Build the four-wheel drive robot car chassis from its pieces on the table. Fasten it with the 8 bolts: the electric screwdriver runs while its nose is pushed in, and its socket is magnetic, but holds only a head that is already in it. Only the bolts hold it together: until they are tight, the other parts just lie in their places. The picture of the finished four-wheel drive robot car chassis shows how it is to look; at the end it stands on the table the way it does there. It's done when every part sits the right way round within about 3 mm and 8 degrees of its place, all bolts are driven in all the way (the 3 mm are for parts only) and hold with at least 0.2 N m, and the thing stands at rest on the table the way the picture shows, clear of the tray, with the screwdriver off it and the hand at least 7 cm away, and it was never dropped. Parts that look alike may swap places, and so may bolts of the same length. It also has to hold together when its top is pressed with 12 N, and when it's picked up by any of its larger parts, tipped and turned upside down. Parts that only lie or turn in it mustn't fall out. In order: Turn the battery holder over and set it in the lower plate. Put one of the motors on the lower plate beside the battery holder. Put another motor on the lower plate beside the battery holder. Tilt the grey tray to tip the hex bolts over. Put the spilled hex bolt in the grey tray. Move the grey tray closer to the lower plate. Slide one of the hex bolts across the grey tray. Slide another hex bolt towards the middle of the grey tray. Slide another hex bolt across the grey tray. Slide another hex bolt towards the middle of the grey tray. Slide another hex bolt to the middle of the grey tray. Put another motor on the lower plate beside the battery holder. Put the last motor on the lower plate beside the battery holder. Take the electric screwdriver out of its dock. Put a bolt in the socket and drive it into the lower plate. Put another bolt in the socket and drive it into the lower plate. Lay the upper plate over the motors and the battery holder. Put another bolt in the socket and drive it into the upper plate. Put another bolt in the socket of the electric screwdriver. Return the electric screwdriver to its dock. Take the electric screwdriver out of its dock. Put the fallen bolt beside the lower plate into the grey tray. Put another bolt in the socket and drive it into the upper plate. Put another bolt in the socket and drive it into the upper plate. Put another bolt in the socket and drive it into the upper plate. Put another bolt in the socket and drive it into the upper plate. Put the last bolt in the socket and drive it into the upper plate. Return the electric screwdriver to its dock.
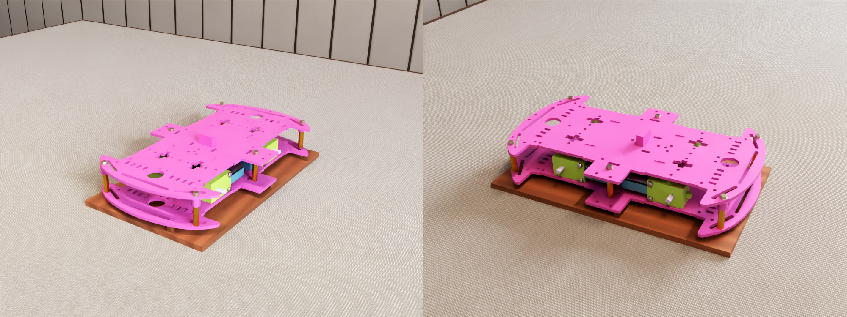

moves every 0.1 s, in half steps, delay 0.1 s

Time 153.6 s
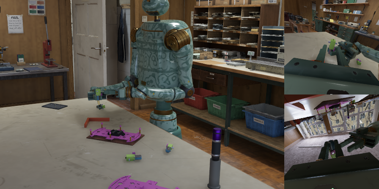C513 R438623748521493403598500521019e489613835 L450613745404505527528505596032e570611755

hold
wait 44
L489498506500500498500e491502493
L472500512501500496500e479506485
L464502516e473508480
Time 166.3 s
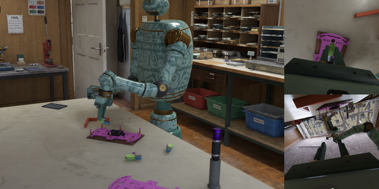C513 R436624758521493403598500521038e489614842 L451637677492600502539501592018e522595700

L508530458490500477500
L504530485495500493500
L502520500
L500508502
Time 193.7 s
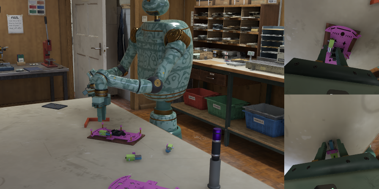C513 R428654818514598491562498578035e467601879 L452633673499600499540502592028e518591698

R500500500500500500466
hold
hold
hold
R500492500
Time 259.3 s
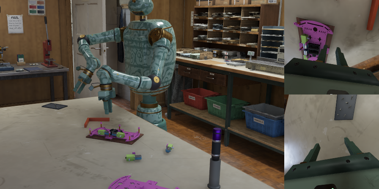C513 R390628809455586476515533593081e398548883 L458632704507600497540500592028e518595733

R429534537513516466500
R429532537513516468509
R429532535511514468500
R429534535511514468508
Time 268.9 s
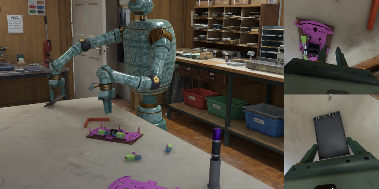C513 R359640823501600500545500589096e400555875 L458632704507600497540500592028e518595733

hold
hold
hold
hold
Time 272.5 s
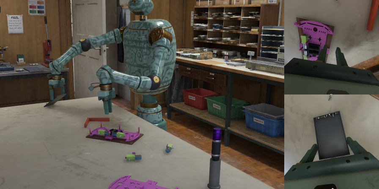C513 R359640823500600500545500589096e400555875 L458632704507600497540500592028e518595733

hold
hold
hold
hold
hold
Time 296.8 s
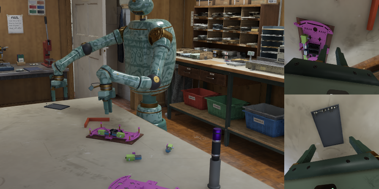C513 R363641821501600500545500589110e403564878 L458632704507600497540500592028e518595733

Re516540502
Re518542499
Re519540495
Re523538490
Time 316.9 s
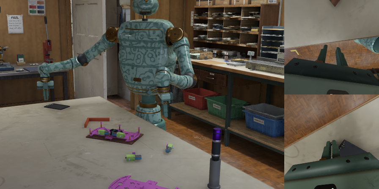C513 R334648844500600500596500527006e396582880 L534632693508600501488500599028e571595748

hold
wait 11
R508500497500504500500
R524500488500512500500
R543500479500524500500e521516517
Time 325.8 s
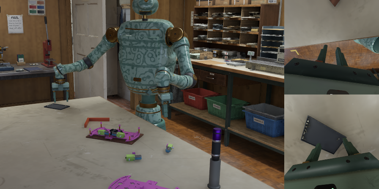C513 R364646824500600500592500538086e403588885 L534632693508600501488500599028e571595748

R482488501500438502515e491494497
R482486501500438502500
R480486501500438500509
R482488501500444500500
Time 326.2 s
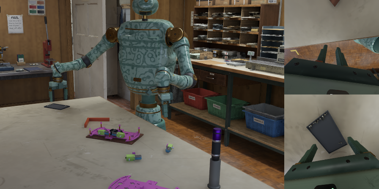C513 R359643824499600500564500577110e400585884 L534632693508600501488500599028e571595748

R486492500500454500500
R492494499500472500500
hold
hold
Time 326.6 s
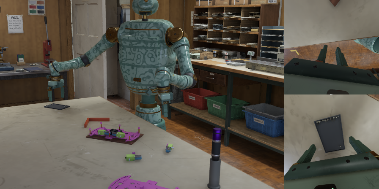C513 R357642824500600500545500589110e399584884 L534632693508600501488500599028e571595748

hold
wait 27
R500502502
R500516502e509514495
R500532502
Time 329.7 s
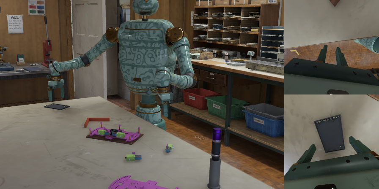C513 R357644824500600500545500589110e400585883 L534632693508600501488500599028e571595748

R500538500500500498500
R500540500
R500534500
R500526500
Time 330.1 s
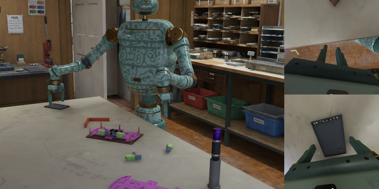C513 R357652824501600500545499589110e402589881 L534632693508600501488500599028e571595748

R502518500
R500512500
R500506502
R500502502
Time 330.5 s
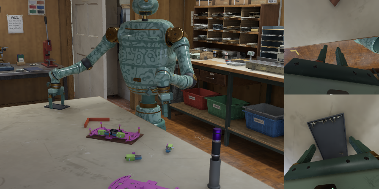C513 R357655824501600500545500589110e403590880 L534632693508600501488500599028e571595748

R500500500
R500500500500500500460
R500498500500500500460
R500498500498500500460
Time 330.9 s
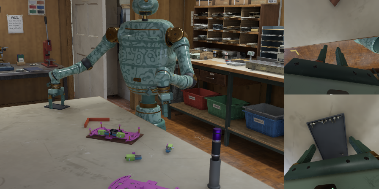C513 R357656824501600500545500589096e402590879 L534632693508600501488500599028e571595748

R500498500498500500490
R500498502500500500490
R500490500500500500490
R500482500
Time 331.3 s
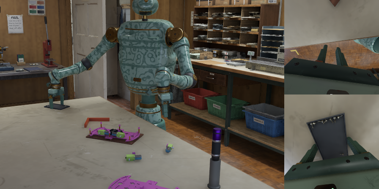C513 R357656824501600500545499589096e402590880 L534632693508600501488500599028e571595748

R500474500
R500468500
R500476500
R500488500
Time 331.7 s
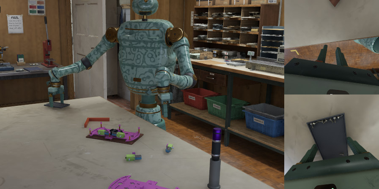C513 R357651824501600500545500589096e401588881 L534632693508600501488500599028e571595748

hold
hold
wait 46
R504492499
R523492490500504502500
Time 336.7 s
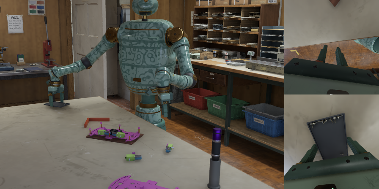C513 R358651824501600500546500589096e401588881 L534632693508600501488500599028e571595748

R544492481500508500500e515514504
R557494475500508500500
R562494470498510500500
R568494467498512500500
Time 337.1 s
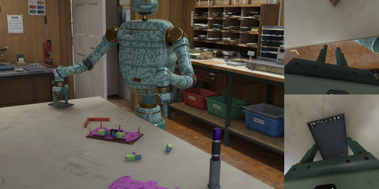C513 R368651818500600500551500586096e405591882 L534632693508600501488500599028e571595748

R570494471500510498500
R570494471500510498500
R570494469500512500500e522520486
R568494467500512500500
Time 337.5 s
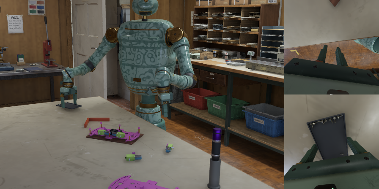C513 R384651812500600500559500581096e409595880 L534632693508600501488500599028e571595748

R566496468500510500500
R568496469500510498500
R570494471500510498500
R570492471498510500500e527524478
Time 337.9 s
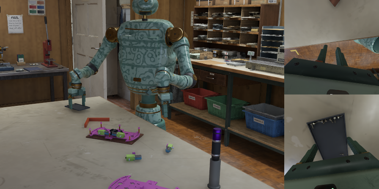C513 R401651804500600500567500575096e413599876 L534632693508600501488500599028e571595748

R568492471498512500500
R568494469500512498500
R566492470500510498500
R570494469500510500500e536522468
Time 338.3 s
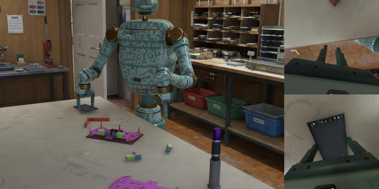C513 R416651797500600500573500568096e419604870 L534632693508600501488500599028e571595748

R570494467500510500500
R570492467500510498500
R570492467500512498500
R568492467498512500500e545518465
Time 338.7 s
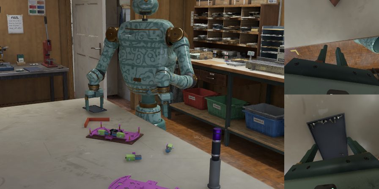C513 R431651790500600500579500561096e428609862 L534632693508600501488500599028e571595748

R566492470498510500500
R564494472500510498500
R561496473500510498500
R544502481
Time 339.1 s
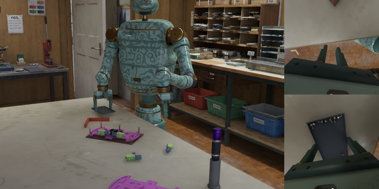C513 R445651784501600500584500555096e437612854 L534632693508600501488500599028e571595748

R525506490500502500500
R510512498500502500500
R502512502
R500506502
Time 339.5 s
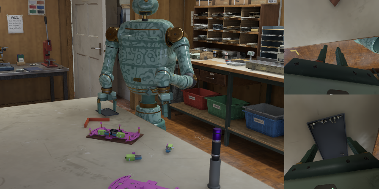C513 R447655783501600500584500554096e439612853 L534632693508600501488500599028e571595748

hold
hold
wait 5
R500496500
R500498502
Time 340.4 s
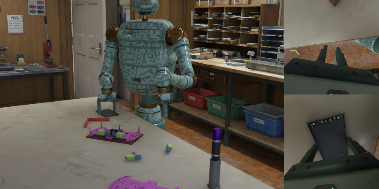C513 R447655783500600500584500554096e438612854 L534632693508600501488500599028e571595748

R500500502
R500502502
R500502502
R502504502
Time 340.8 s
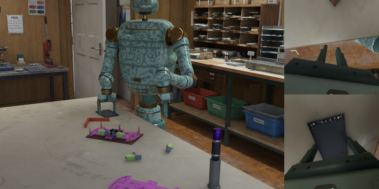C513 R447656783501600500584500554096e438612854 L534632693508600501488500599028e571595748

R500494502
hold
R500494500
hold
hold
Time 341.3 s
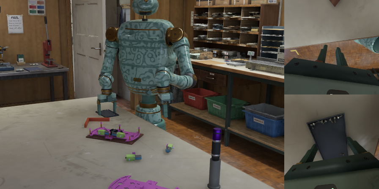C513 R447656783501600500584500554096e438612854 L534632693508600501488500599028e571595748

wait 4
R500494500500500500514
R502500502
hold
R500500502
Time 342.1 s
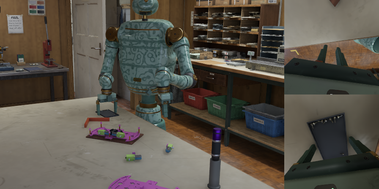C513 R447656783500600500584500554110e438612854 L534632693508600501488500599028e571595748

hold
R498490502
R498476502500500500479
R495470509
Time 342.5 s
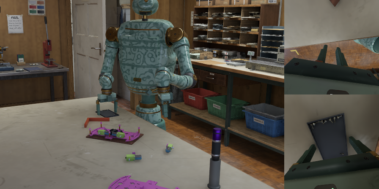C513 R447653783501600499584500554091e439612854 L534632693508600501488500599028e571595748

R491472518500500502470
R486478526
R482480531500500500479
R480482529
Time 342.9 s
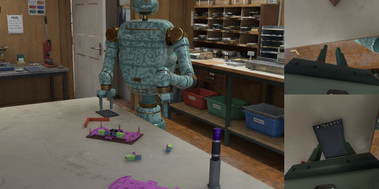C513 R444648788500600499584501554047e438612858 L534632693508600501488500599028e571595748

R484484527
R489488520
hold
hold
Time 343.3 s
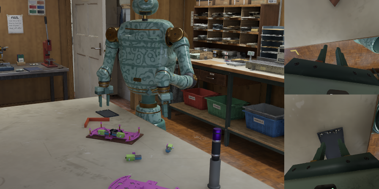C513 R441645793500600499584501554040e437612862 L534632693508600501488500599028e571595748

hold
hold
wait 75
R500500500500500500496
R496500503500486500500
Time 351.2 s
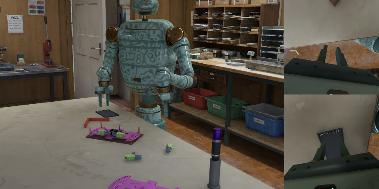C513 R441645792500600499584500554040e437612861 L534632693508600501488500599028e571595748

R493502505500466500491
R491504505500450500500
R489504506502442500495e468490505
R489504506500438500500
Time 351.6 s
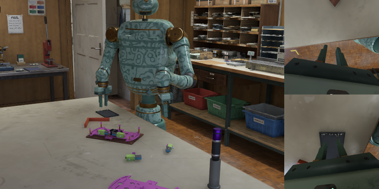C513 R439646793500600500556500583026e431610862 L534632693508600501488500599028e571595748

R491506505500438500495
R489504506500438500500
R489504506500438500494e475490506
R489504508500438500500
